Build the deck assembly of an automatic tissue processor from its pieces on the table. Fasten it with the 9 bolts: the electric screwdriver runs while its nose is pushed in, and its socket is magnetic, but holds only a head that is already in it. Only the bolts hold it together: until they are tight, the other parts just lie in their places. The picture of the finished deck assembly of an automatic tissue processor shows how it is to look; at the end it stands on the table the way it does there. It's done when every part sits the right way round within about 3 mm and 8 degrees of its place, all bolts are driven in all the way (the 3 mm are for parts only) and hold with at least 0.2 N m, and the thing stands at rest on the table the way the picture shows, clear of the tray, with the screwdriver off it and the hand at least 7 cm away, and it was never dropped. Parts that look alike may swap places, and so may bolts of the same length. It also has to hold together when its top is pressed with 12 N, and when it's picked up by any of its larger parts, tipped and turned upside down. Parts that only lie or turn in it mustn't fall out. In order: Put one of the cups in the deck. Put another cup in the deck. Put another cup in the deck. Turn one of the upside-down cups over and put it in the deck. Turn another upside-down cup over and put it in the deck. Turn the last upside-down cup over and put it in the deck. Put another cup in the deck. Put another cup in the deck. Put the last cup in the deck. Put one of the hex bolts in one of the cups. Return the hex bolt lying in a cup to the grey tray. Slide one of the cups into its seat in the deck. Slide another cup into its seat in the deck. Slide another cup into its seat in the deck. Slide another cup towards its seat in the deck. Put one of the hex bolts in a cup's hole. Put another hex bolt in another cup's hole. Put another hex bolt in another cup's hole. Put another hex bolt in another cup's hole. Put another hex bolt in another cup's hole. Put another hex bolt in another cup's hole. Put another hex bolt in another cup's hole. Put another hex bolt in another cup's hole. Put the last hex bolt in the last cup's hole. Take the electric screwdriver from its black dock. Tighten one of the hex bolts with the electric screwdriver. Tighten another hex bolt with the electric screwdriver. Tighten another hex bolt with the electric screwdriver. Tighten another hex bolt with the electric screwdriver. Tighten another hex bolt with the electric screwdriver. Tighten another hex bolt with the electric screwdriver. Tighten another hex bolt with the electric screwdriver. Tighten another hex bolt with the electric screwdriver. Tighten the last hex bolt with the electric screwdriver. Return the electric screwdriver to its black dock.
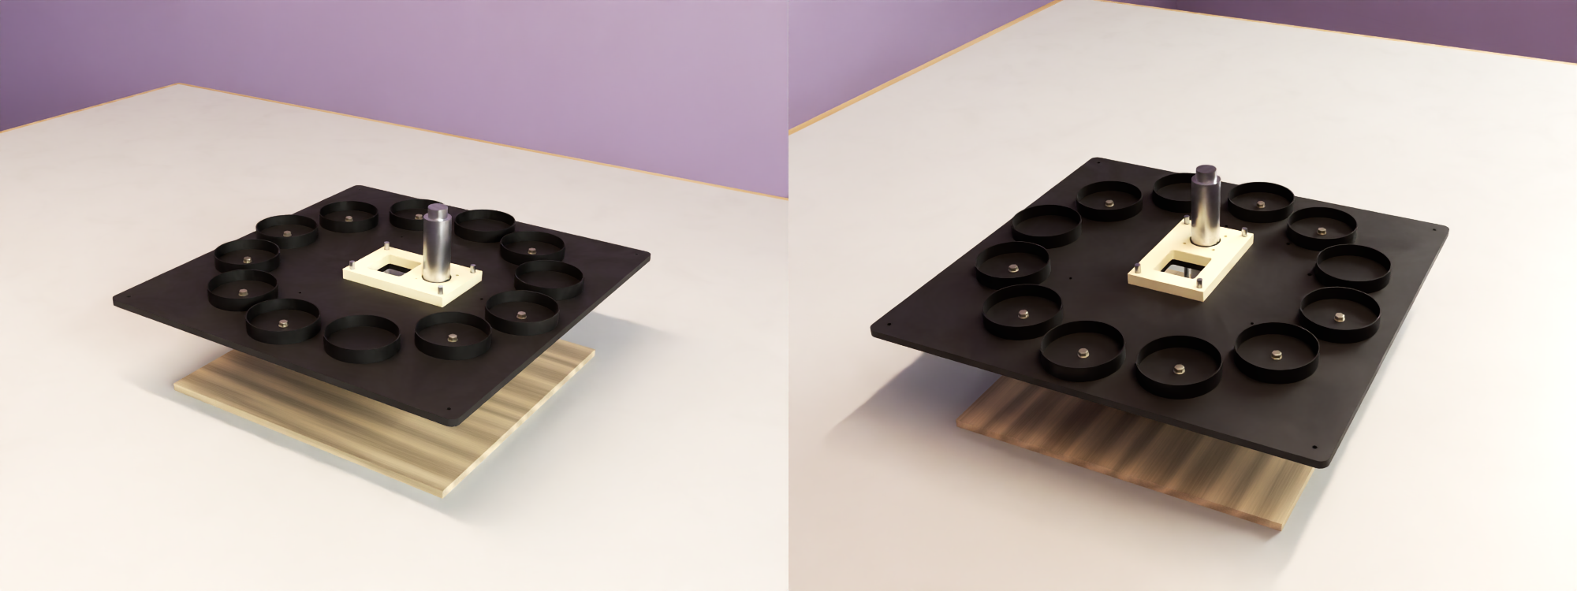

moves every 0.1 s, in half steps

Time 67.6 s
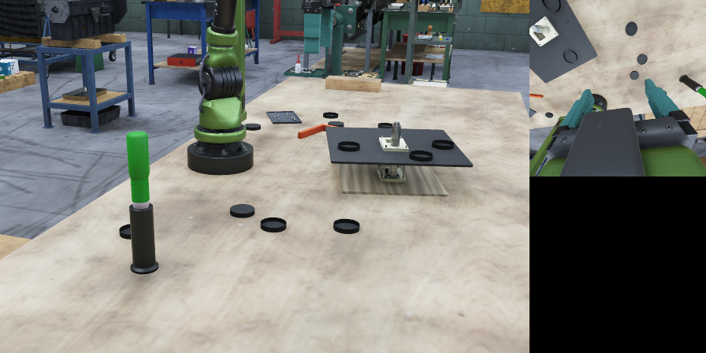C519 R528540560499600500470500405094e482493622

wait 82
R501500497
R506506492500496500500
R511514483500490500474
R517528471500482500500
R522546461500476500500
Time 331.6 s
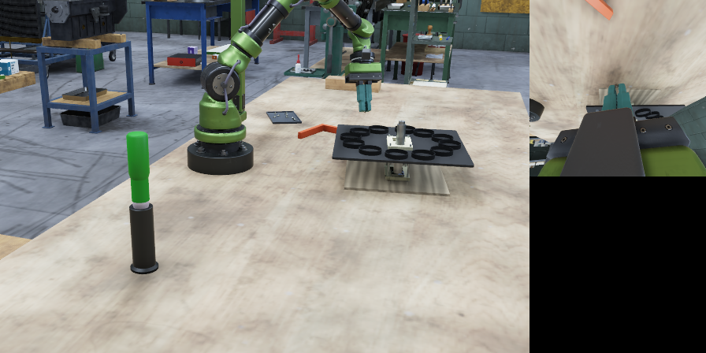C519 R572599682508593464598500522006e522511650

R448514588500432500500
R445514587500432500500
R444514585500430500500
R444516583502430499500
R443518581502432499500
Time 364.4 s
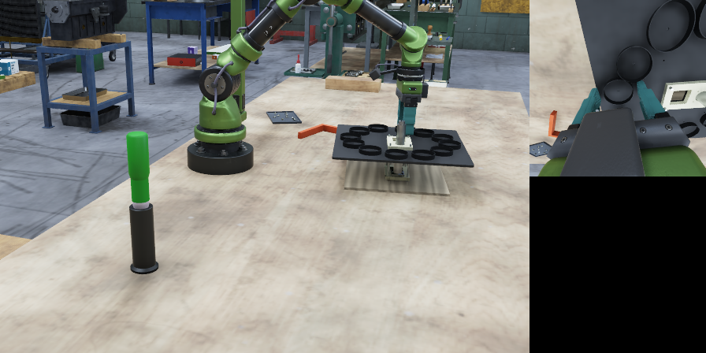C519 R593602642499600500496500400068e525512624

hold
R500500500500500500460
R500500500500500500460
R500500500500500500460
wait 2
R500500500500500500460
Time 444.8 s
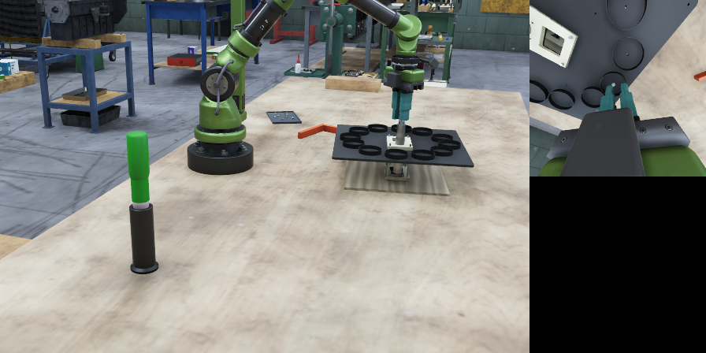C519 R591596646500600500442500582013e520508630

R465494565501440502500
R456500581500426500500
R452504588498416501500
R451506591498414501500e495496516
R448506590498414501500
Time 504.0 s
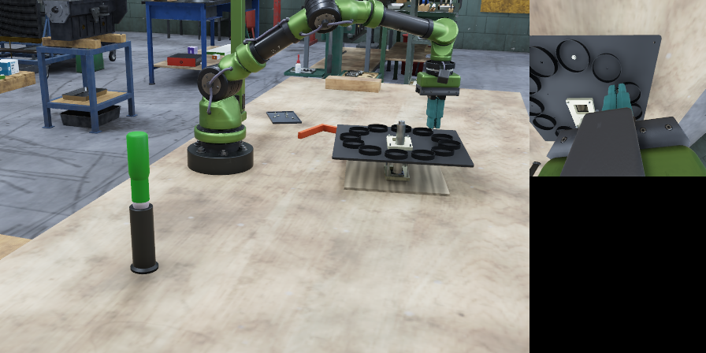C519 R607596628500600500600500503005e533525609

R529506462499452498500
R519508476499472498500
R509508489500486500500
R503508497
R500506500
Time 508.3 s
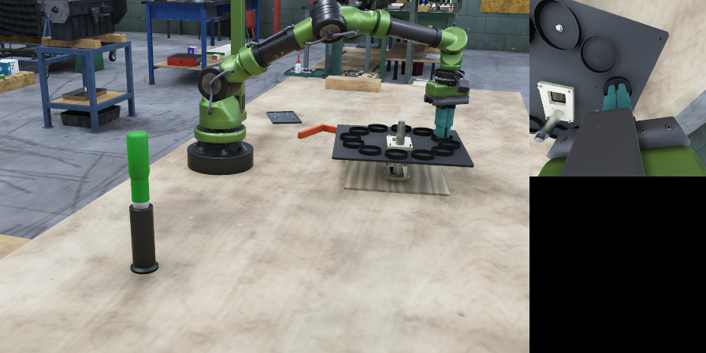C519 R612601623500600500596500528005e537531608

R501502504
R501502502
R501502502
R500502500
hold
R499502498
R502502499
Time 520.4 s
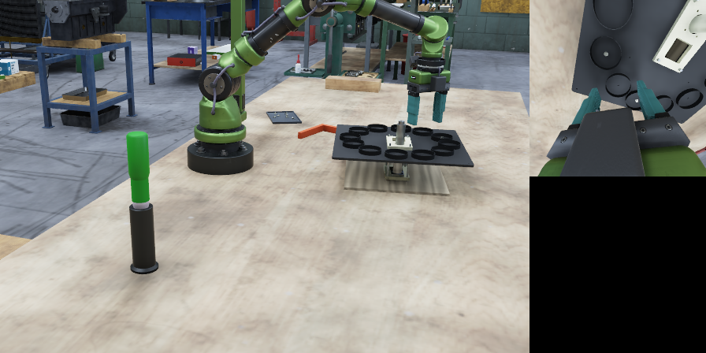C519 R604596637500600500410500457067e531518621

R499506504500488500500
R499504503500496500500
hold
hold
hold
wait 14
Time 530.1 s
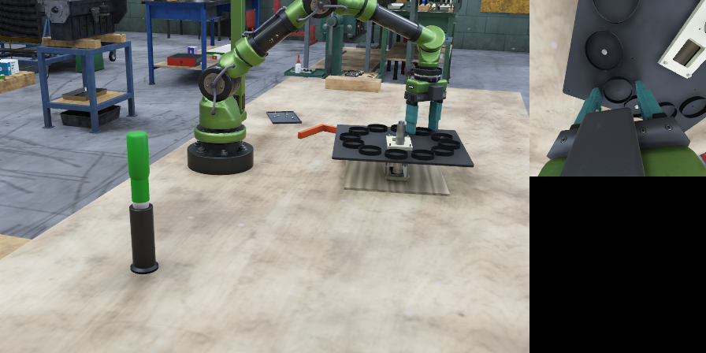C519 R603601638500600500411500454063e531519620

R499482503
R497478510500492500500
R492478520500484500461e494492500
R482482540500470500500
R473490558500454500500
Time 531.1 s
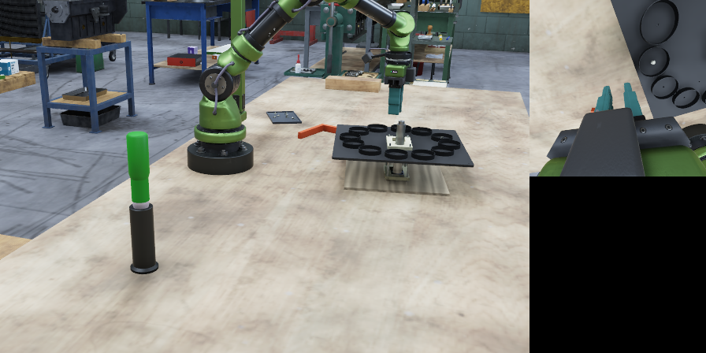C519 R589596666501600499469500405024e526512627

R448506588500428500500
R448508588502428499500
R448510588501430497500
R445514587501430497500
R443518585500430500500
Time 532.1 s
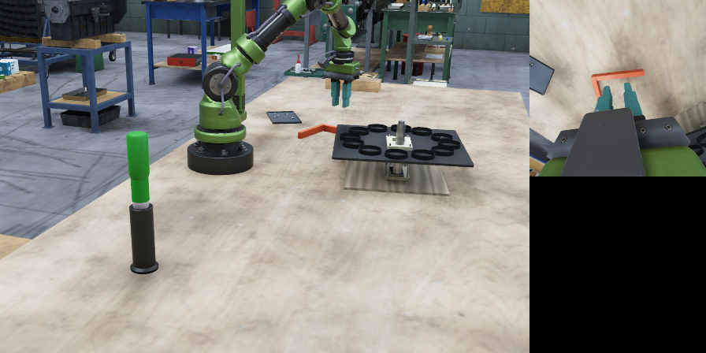C519 R559602711502600503583500444024e530517644

R441516580502430499500
R438520578502432499500
R436522577502432499500
R433522576503430501500e506536555
R434522573503430501500
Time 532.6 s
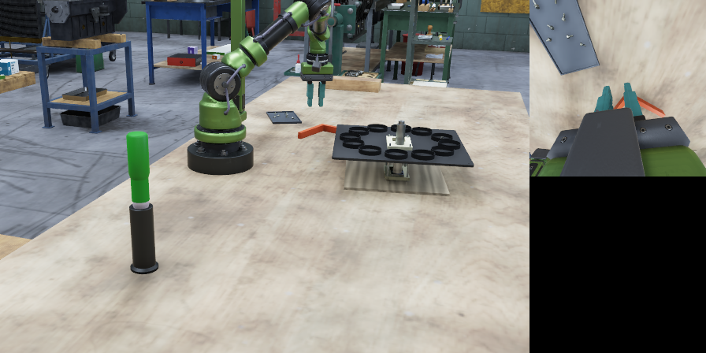C519 R540608735499600505599500515024e531525660

R434524571503430501500
R432524572502430499500
R435526569502434499500
R437528564503438501500
R449530549503450501500
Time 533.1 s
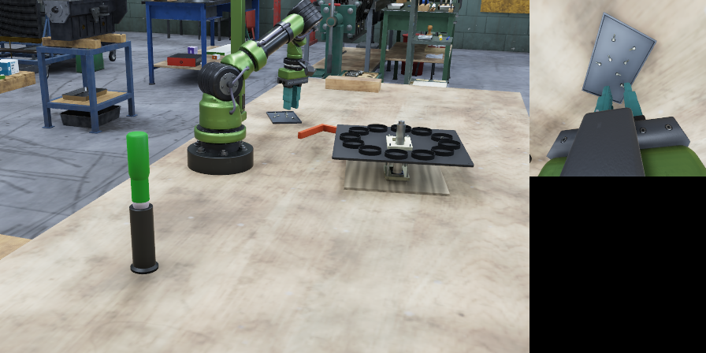C519 R524614753496600504574500567024e527535678

R463528534503464501500
R479522520502480499500e498524518
R492514509502492499500
R499508503
hold
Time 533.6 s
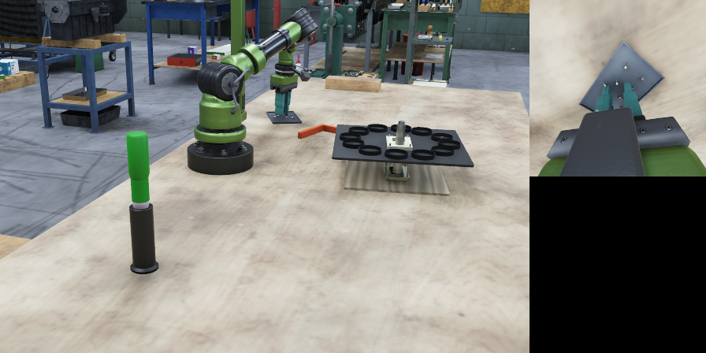C519 R517620760494600504555500583024e526541683

hold
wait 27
R500500500500500500491
R500504500
R500508500500502500500
R500510500
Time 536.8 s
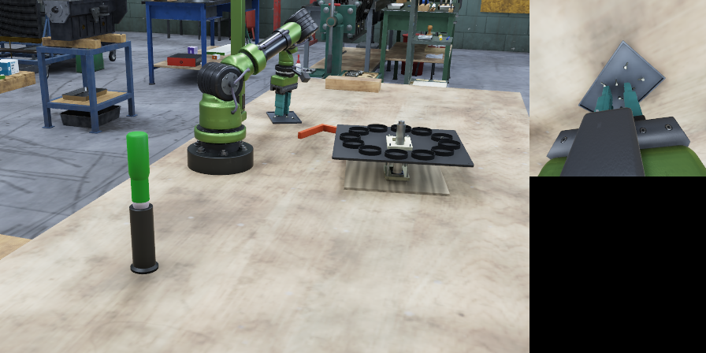C519 R517621760494600504556500583022e526541683

R500510500
R500510500
hold
R500504500
R500502500500500500485
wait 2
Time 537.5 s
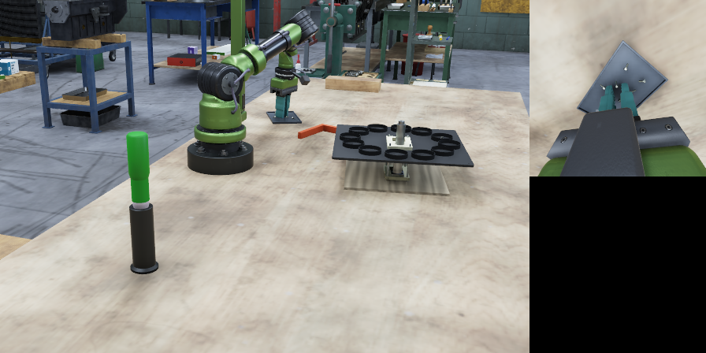C519 R517623760494600504556500583015e526542683

hold
hold
hold
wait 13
R500498500
R500494500
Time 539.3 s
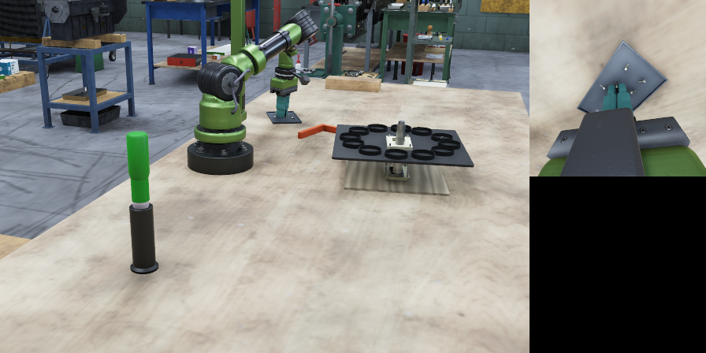C519 R517623760494600504556500583006e526542683

R498486501
R501480497500502500500
R509476490497504499500
R523474480496508495500
R537472466496514493500
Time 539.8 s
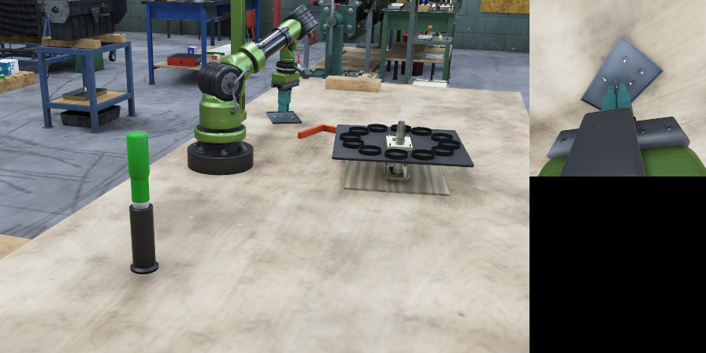C519 R518618758495600503558500581006e526538681

R551470451490518491500
R560468439487522487500
R564466434487524487500
R566468429487526487500e505466458
R565470425485526488500
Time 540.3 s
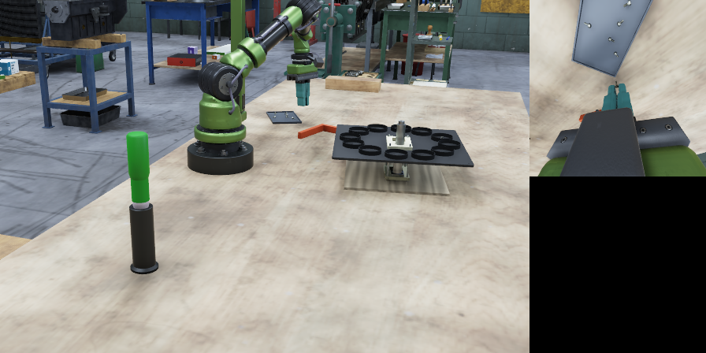C519 R533609743506600494573500568006e527528671

R565474425483524489500
R565478425484524491500
R564480423484526491500
R564482421484526491500
R564482421482526491500e504490475
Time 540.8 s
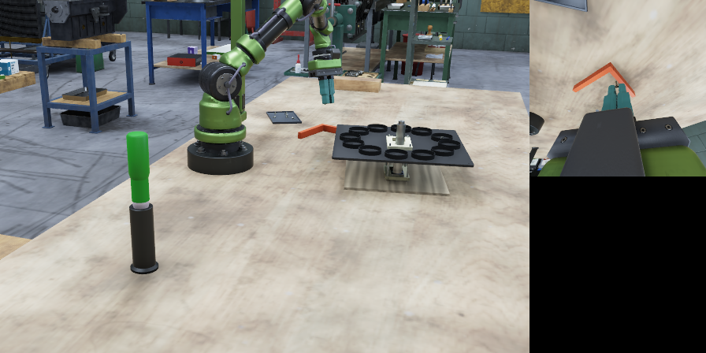C519 R553602719512596476589500546006e526521662

R561482420482526491500
R559482420483524493500
R559482419481524494500
R556486415482526496500
R555488413482526496500
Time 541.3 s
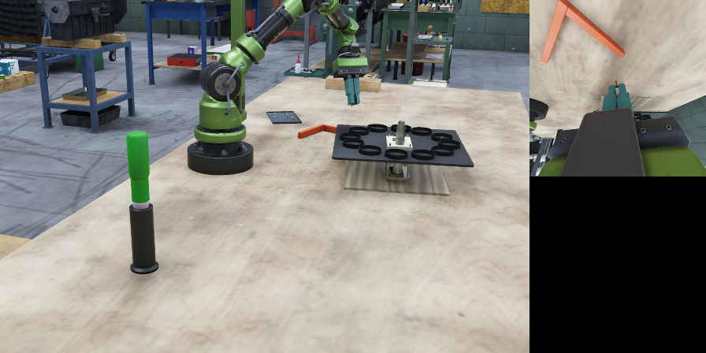C519 R569598697510590458597501523006e528519657

R552486412482526496500
R549486414480526498500
R549490414480526498500
R549494414480526498500e523524492
R549494414481526500500
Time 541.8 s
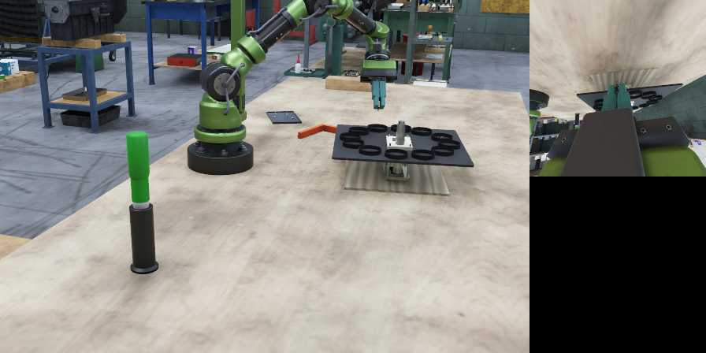C519 R583594672498581441600500498006e532522654

R549494414482526502500
R547494410480526503500
R543496409480524503500
R537500417484522503500
R530502433488518502500
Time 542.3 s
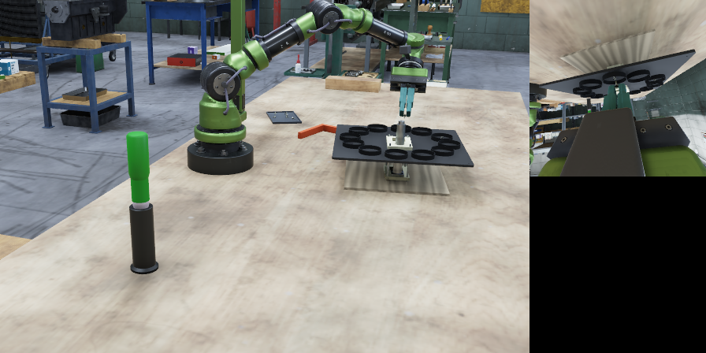C519 R594593650482570431597501476006e539533654

R520506455490512501500
R513508476494506502500
R506508492498502501500
R501506497
R500504500
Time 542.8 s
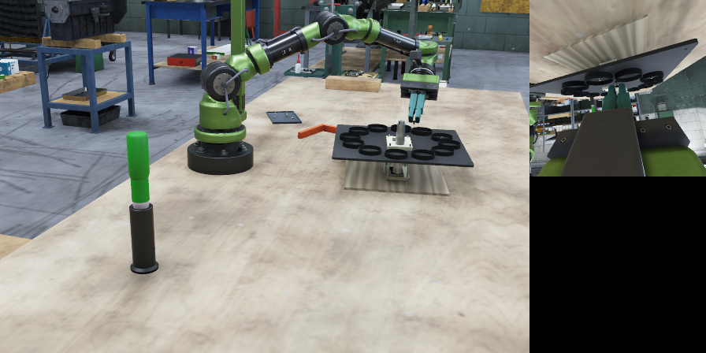C519 R598595641475566429595500468006e542539654

R501502502
hold
hold
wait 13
R500502500
R497504499
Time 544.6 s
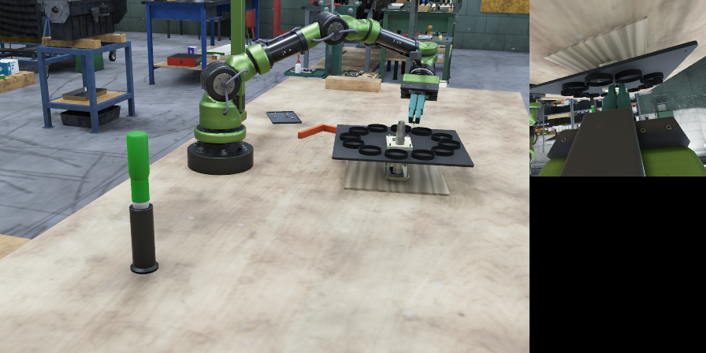C519 R598595642476566429595500468006e542539654

R497508499500502500500
R499506498
R499506496
R496506495
R496504493
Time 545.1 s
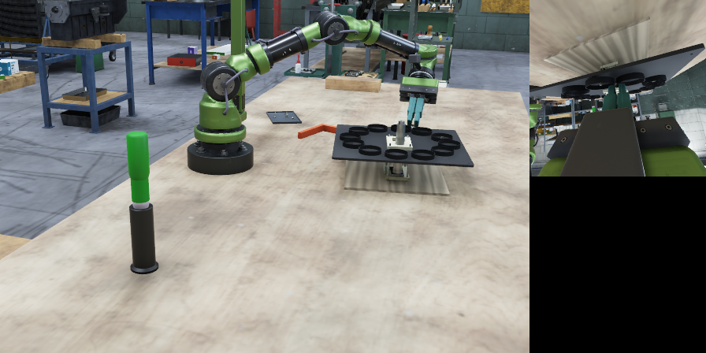C519 R597597641475566429594500467006e542539653

R496500493
R496498493
R496500495
R497500497
R499500496
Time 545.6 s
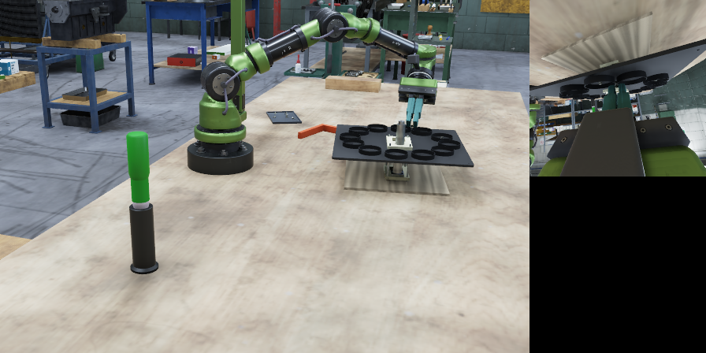C519 R597597639475566429594500467006e542537652

hold
hold
R500502500
hold
hold
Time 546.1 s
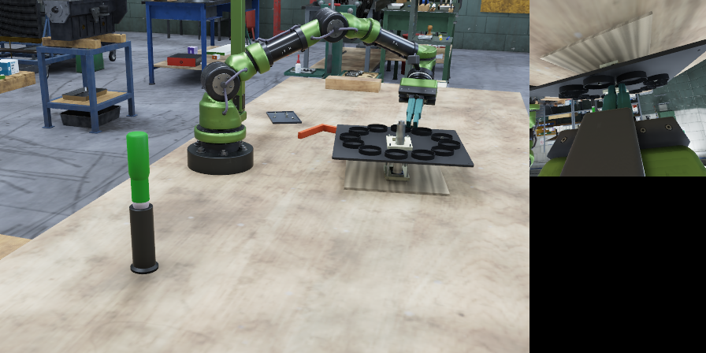C519 R597597639475566429594500467006e542537651

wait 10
R500500500500500500514
R500500500500500500509
hold
hold
hold
R500498500
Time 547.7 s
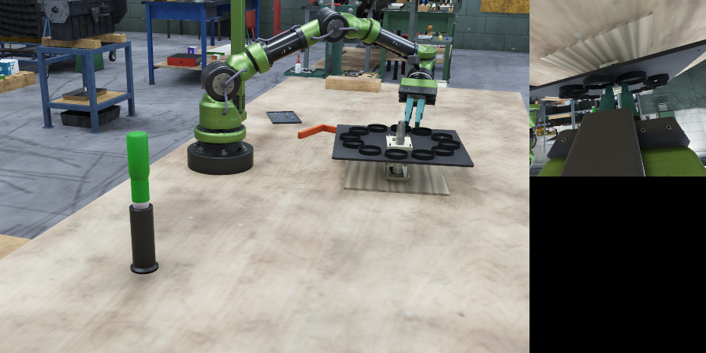C519 R597597639475566429594500467015e542537651

R500494500
R500490500502498499500
R500488500506496498500
R500490500513492495500
R502494499523486494506e485454450
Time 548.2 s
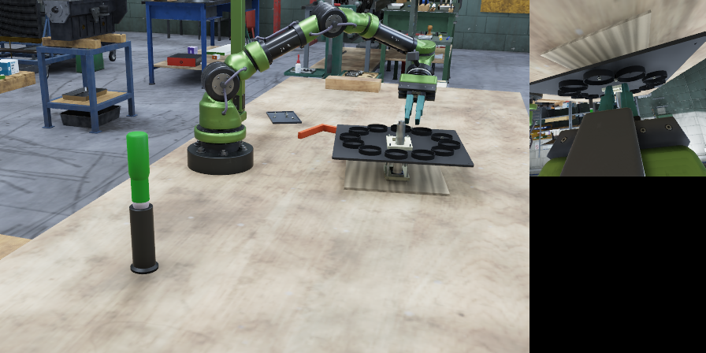C519 R597595639477568431595500469015e540533649

R503496503535478492500
R502498506541474490500
R500500506545472491500
R502502506549472494500
R502504506550472498500
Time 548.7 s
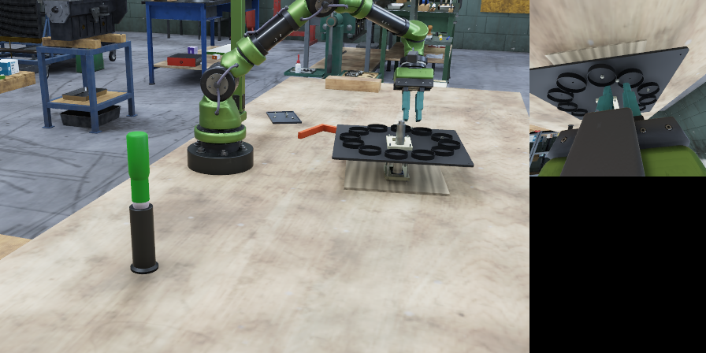C519 R597595640496590457600500492021e532518629

R501506504549472500500
R501506504543474502500
R501506502535478503500
R501506502524484502500
R501506502515492501500
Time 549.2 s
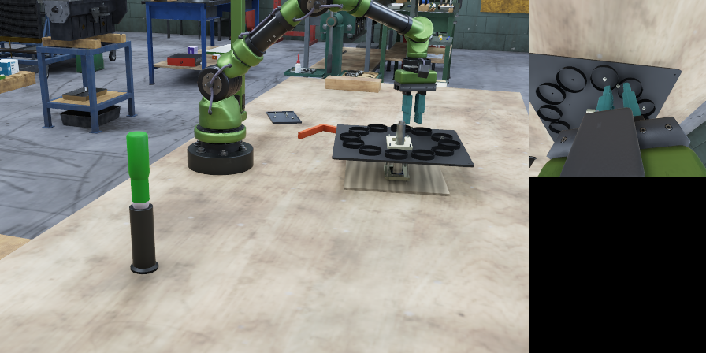C519 R597597641501600497599500517021e528517614

R501504502507496502500
hold
R500500500
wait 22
R500500500500500500494
R500502500
R500508500500500500492
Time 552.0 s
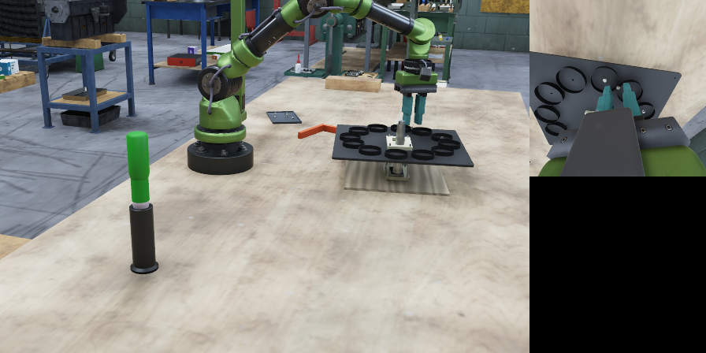C519 R597597641500600500598500518021e528518613

R500510500
R500510500
R500508500
R500506500
hold
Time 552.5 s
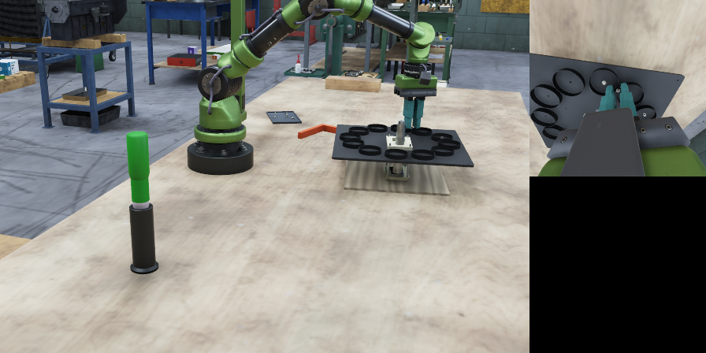C519 R597600641500600500598500518013e529519612

R501502502
R501500502500500500487
R500500500
hold
hold
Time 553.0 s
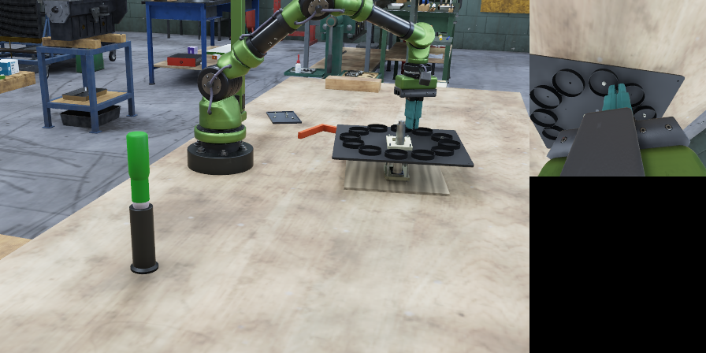C519 R597600641500600500598500518005e529519613

hold
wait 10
R500498500
R499492498
R499486498e496498495
R499476496500504500500
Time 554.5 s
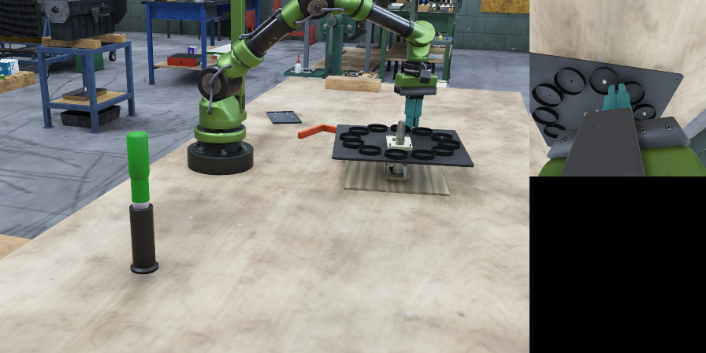C519 R597598641500600500598500518005e528518612

R502462487500508500500
R507448472500514500500
R512438456500522500500
R514436442500530500500
R514444430500538500500
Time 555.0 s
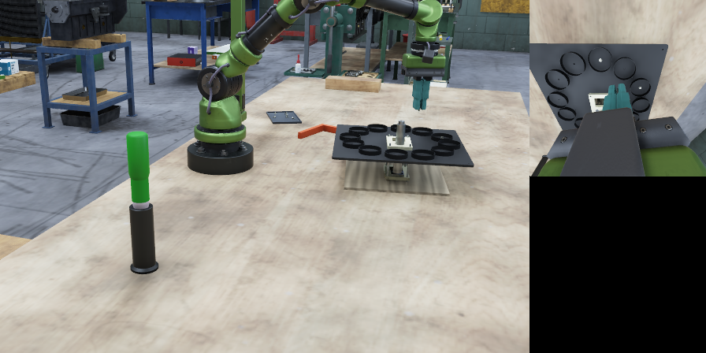C519 R599584632500600500600500501005e525515612

R514460419500546500500
R516484410500550500500
R516508406501548502500
R515532408500546500500
R512550418498542501500
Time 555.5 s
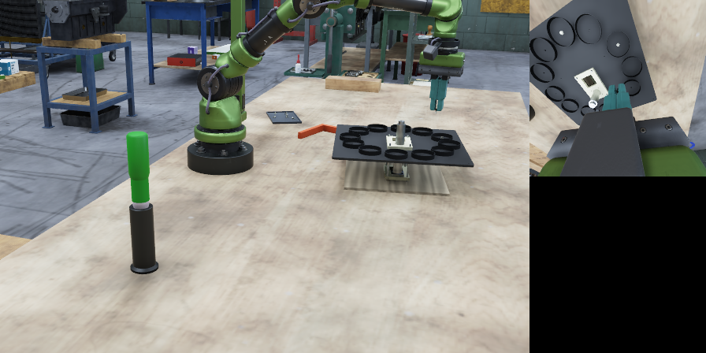C519 R603582607500600500590500457005e526518606

R509562434498534501500e512532466
R506562449499526498500
R504552469500518500500
R502538482500510500500
R499524492
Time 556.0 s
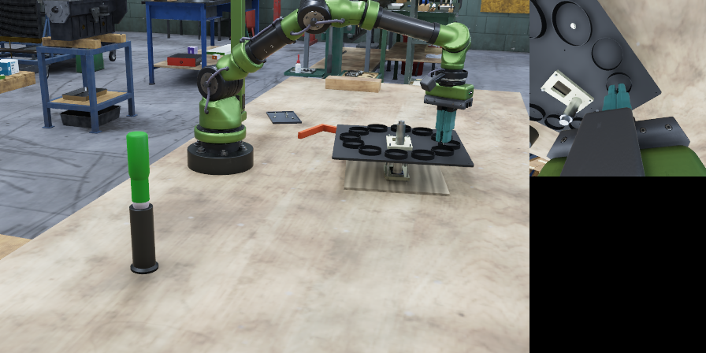C519 R605596596499600500579500438005e529525600

R499514496
R500508500
hold
hold
hold
R500500500
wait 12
R500502500
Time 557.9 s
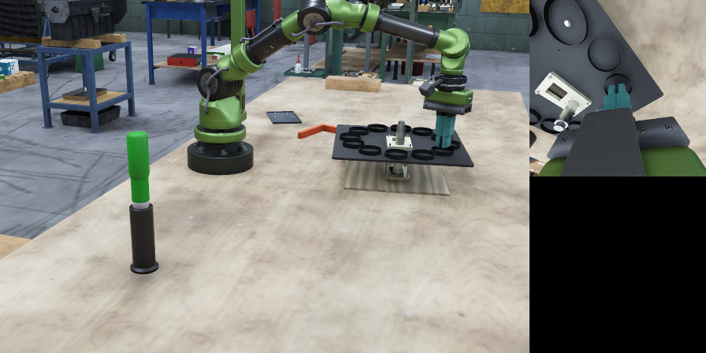C519 R605599595500600500578500438005e529526599

R501504502
R501506502
R500506500
R500506500
R500506500
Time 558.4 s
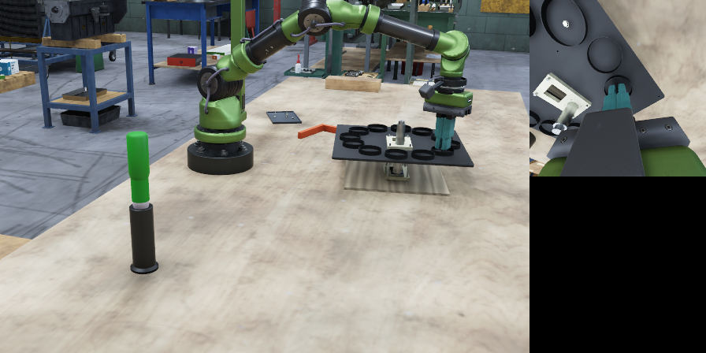C519 R605600595500600500578500438005e529526599

hold
R499502498
hold
R501502497
R502502499
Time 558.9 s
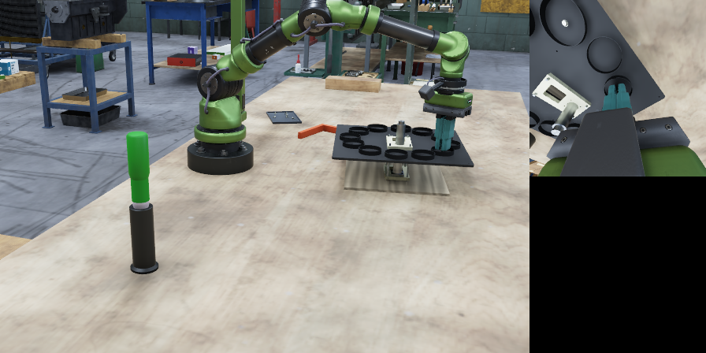C519 R605600595500600500578500438005e529526599

R503502503
R499502504
hold
R497500499
R499500498
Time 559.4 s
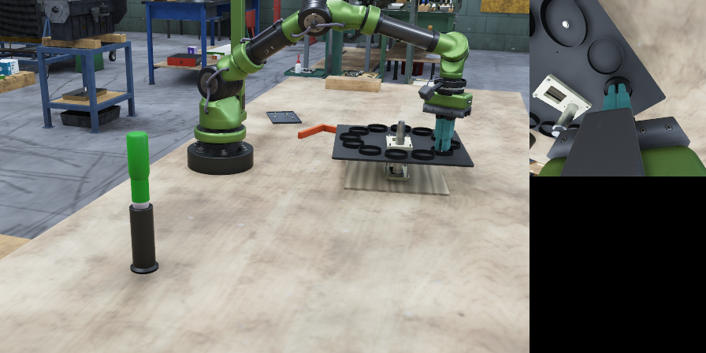C519 R605601595500600500578500438005e529526599

R501500497
R502502499
R502504499
hold
R500502500
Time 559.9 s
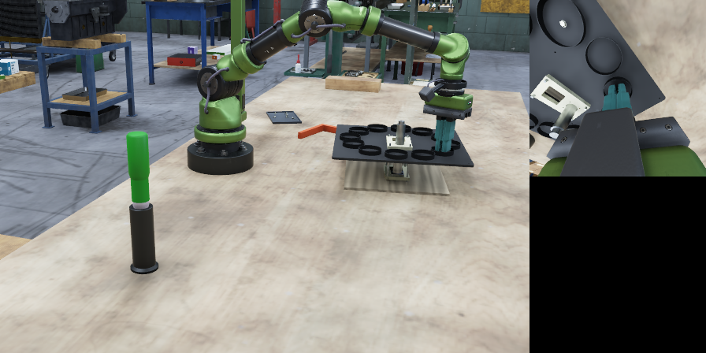C519 R605601595500600500578500438005e529527599

R498502501
hold
R497502499
hold
R499502498
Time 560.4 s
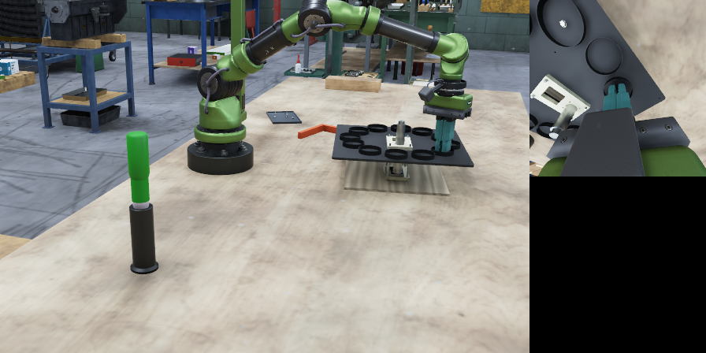C519 R605601595500600500579500438005e529526599

hold
hold
hold
hold
hold
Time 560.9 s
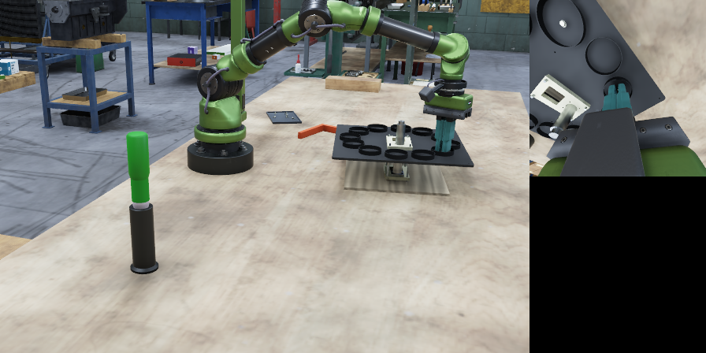C519 R605601595500600500579500438005e529527599

hold
hold
hold
hold
hold
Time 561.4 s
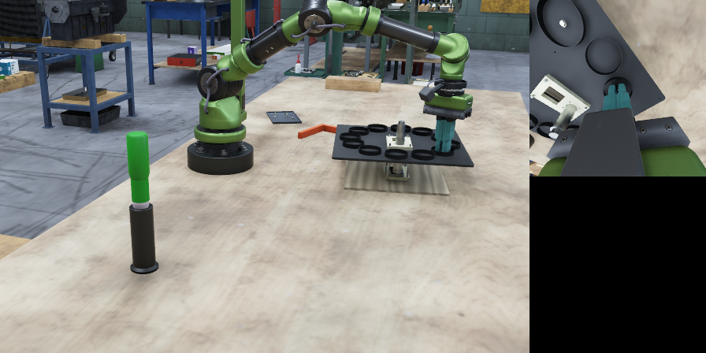C519 R605601595500600500578500438005e529527599

hold
hold
hold
hold
hold
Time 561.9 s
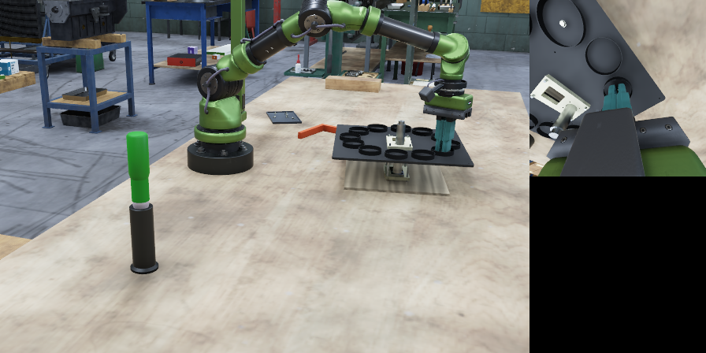C519 R605601595500600500578500438005e529527599

hold
hold
hold
R498502501500504500500
R498502501500522500500
R500504500501546502500
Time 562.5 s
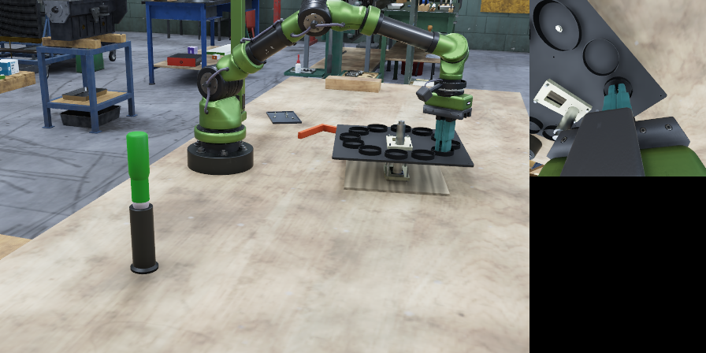C519 R605601595500600500571500429005e529526599

R500504500501572502500
R498504501499594503500
R498502501499602503500
R498502501501604502500e503498508
R498502501500606500500
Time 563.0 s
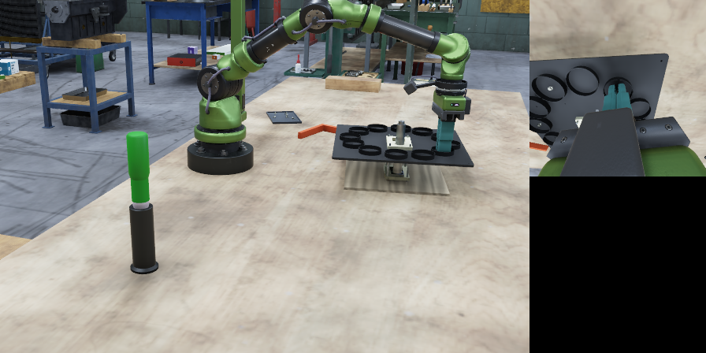C519 R605601595499600500499500400005e530525602

R498504501500606500500
R498504501501604502500
R498504501501604502500
R498504501501604502500
R498504501500604500500
